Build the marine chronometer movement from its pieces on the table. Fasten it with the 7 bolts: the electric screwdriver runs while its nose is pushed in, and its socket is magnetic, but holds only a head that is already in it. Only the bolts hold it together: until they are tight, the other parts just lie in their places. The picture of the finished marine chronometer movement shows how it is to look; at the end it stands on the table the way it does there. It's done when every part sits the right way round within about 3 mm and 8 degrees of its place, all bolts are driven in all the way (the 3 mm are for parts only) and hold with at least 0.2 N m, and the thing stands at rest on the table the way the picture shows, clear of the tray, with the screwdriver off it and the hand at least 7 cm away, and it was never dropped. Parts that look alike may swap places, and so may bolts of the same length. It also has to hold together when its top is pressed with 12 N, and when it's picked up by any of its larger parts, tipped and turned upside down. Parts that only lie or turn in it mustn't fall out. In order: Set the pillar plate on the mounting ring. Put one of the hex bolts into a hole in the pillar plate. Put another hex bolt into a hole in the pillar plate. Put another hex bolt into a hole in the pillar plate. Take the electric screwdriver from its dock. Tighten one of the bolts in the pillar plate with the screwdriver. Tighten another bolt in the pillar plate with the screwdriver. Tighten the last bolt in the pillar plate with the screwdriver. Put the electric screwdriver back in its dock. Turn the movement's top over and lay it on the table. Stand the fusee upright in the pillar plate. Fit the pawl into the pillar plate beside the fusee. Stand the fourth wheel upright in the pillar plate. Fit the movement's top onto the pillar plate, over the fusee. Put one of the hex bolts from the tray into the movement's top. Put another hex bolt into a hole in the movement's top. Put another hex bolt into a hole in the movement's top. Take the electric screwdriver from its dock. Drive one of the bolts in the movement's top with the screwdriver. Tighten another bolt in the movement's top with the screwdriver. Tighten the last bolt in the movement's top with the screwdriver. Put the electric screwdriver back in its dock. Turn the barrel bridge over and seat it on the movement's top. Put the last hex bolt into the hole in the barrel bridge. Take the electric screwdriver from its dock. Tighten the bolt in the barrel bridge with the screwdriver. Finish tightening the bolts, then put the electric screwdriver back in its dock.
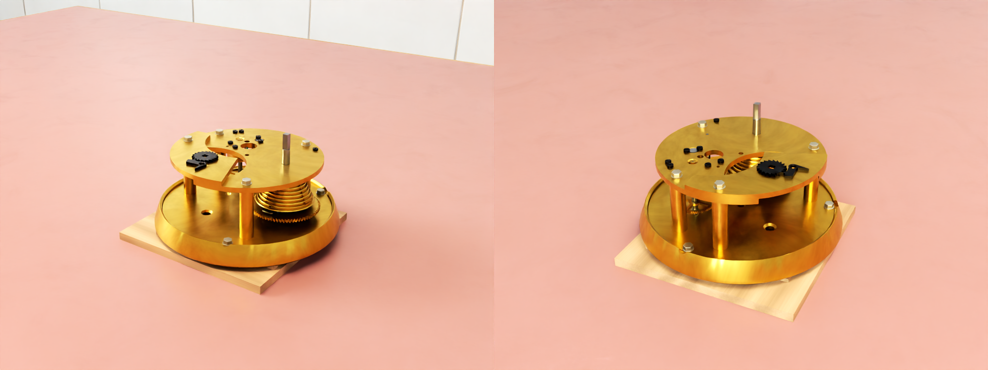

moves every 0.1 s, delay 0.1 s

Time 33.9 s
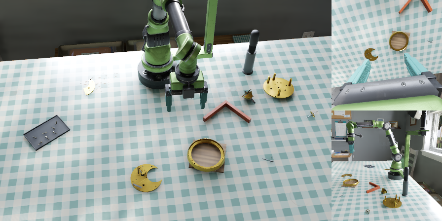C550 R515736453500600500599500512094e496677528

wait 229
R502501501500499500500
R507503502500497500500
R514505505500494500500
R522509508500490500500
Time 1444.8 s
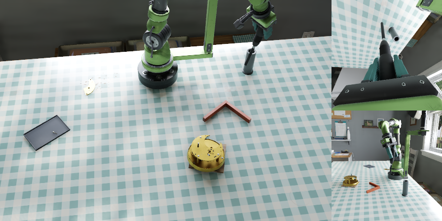C550 R588732544526590535432491573039e500673552

R503498536504483493500
R502499535504484492500
R501499533504486493500
R500500528503488494500
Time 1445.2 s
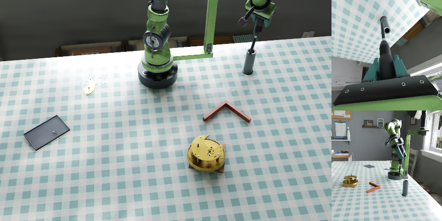C550 R588732557526585545418495557039e500672553

R500500522503490495500
R500500515502493496500
R500500508
R500500503500499499500
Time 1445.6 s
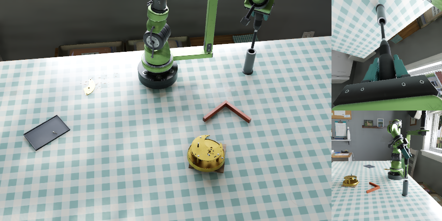C550 R589733566525582551411499545039e499672554

hold
hold
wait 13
R500501500
R500503500
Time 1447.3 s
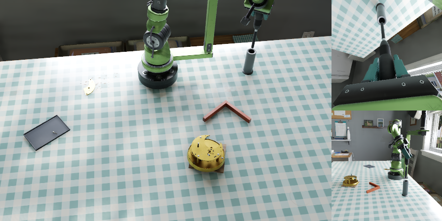C550 R589733566526582551411500545039e499672554

R500507500
R500512500
R499516500
R499520500
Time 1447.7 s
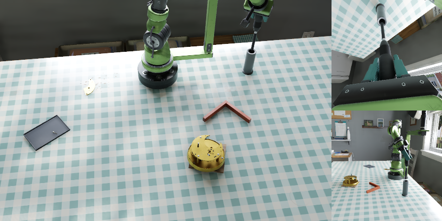C550 R589736566526582551411500545039e500672554

R500524500
R500528500e508502491
R500530500
R500530499
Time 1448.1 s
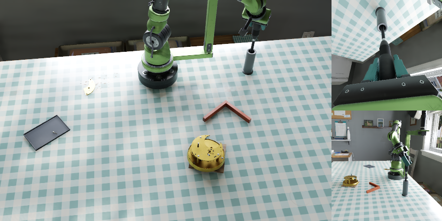C550 R588747567525582552410500545039e502673552

R499526501
R499520500
R500514500
R500508500
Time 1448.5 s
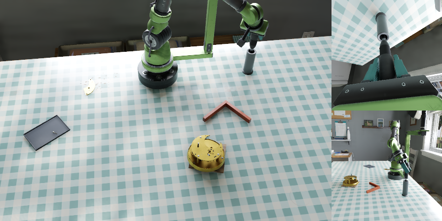C550 R588758567526582552411500545039e506674549

R500503500
hold
hold
hold
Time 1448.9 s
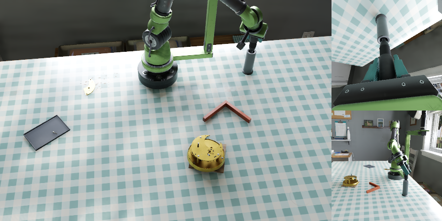C550 R588761567526582551411500545039e507674548

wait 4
R500500500
R500501499
R500502499
R500504500
R500506500
R499506500
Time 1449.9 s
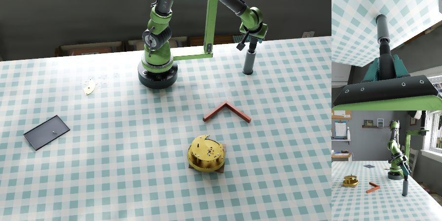C550 R589762567526582551411500545039e508674547

R500506500
R500505500
R500503500
hold
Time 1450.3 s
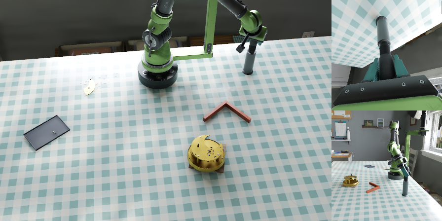C550 R589765567526582551411500545039e509675547

R500501499
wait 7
R500501500500500500509
hold
hold
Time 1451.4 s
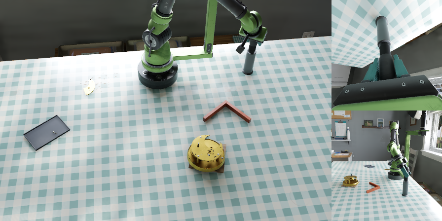C550 R589765567526581552411500545039e510675546

R500500500
hold
hold
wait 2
R500500500499500500521
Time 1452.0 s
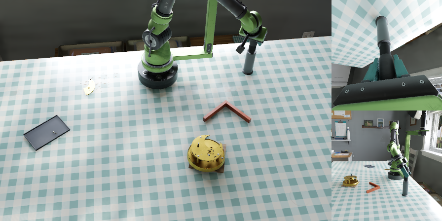C550 R589765567526582552411500545039e510675546

hold
hold
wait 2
R500499500
R499497499
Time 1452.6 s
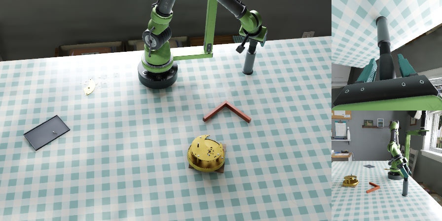C550 R589765567526582551411500545060e509675547

R498494497
R497491494
R496486492
R494482490
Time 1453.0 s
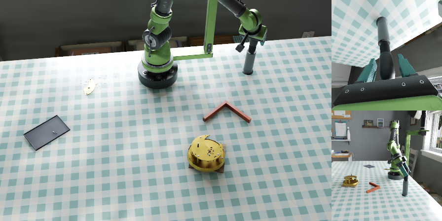C550 R587761564526582551411500545060e507674548

R493478488
R494476487
R495479489
R495483491
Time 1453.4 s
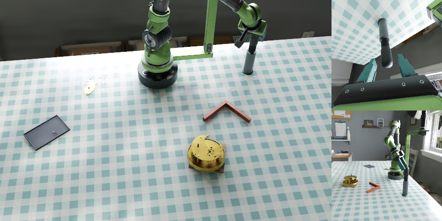C550 R585752560526582551411500545060e502673550

R497488494
R498493496
R499497498
hold
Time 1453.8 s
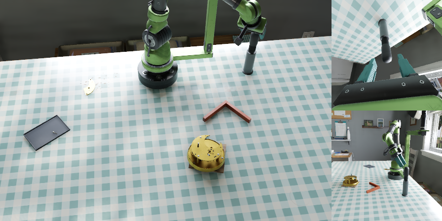C550 R584747557526582551411500545060e500673551

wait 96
R500500499
R498501495501502502500
R495502490501504503490
R492504483501507505500
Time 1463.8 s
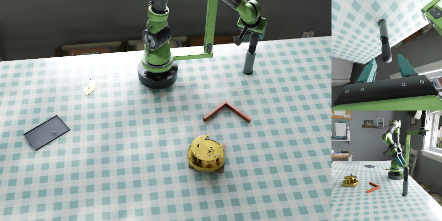C550 R583748556525582551411499546060e500673551

R489506476501510507500
R485508470501513509500
R482508468501514510500
R479509467501515510500
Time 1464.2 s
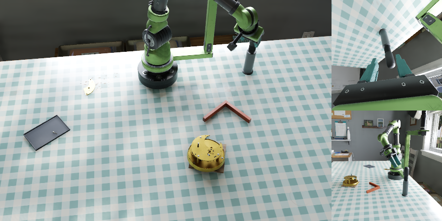C550 R578750545524584549421488560050e499673550

R477509468501515510500
R476508468501516510500
R475508468501516510500
R473509469501516510500
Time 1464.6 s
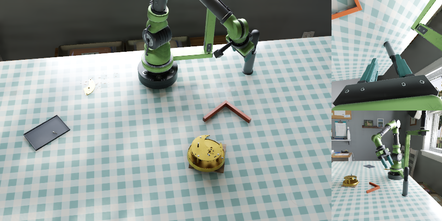C550 R569754532523586545438478575050e498673549

R471509471501515510500
R470510473501515509500
R468510475501516509500
R467510477500516509500
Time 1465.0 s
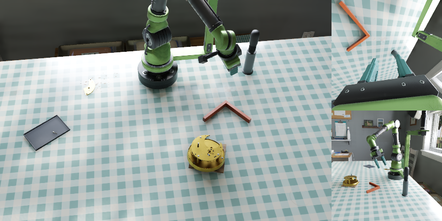C550 R555758518521589541464468588050e497673547

R467510478500516509500
R465510479500516509500
R463510480500517509500
R463509482500517508500
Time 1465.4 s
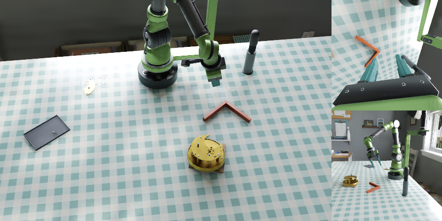C550 R542762509519591537488465593050e496673547

R463509484500516508500
R462509485500516508500
R461509487500517508500
R460509489500517508500
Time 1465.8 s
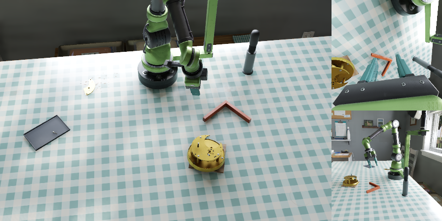C550 R525766502517593533516465592050e494672546

R459509491500517507500
R459509493499517507500
R459509494499517507500
R459508495499517507500
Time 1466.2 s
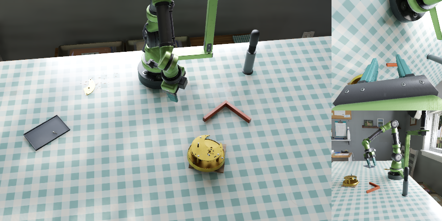C550 R505770497514595528546469583050e491672546

R460508497500517507500
R461508499500517506500
R460509501499517506500
R460508503499517506500
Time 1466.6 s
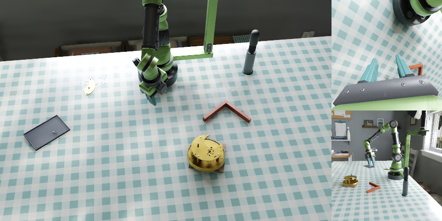C550 R490774496513596524566474570050e490673545

R461507505499517506500
R462508507499518506500
R462510509499518506500
R463510510498517505500
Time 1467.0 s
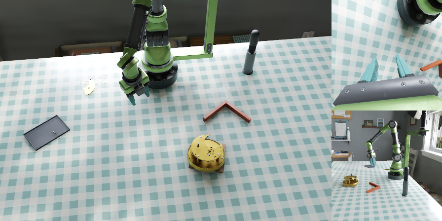C550 R473777498510597520584481550050e488673544

R464509512498517505500
R465509513499518505500
R466509515499518505500
R467509517498518504500e497502493
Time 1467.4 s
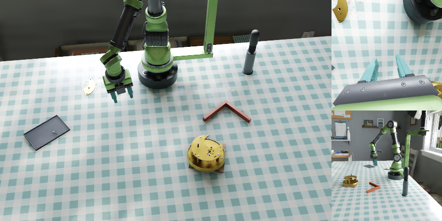C550 R457781503508599515596488526050e486673542

R468508518498518504500
R470508518498517504500
R471509520498518504500
R472509521498518504500
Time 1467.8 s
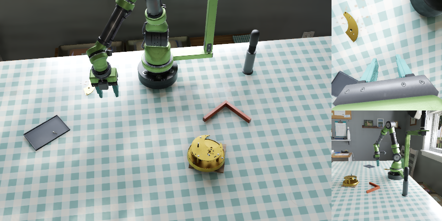C550 R441786512506599510600495496050e483674538

R473509522498518503500
R474509523498518503500
R476509524498518503500
R478508524498518503500
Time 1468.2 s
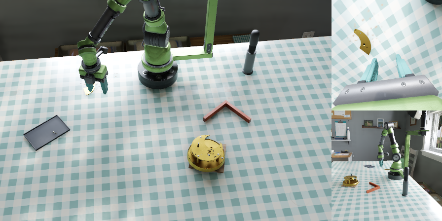C550 R431789521504600506596498472050e479675535

R479508524497517503500
R482507521497515502500
R487506517498513501500
R491504512499509501500
